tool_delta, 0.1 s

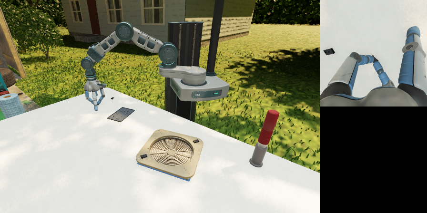R -425 502 1017, 0 100 0, -95 0 -32, 5, tips 0 -12 156, 113 0 148, 0 12 157, -113 0 146. Base. Camera 523, 0 47 88, 100 0 0

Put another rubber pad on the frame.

R500500498500500500495t500509495i495500503m500483489r506500504 B500500500
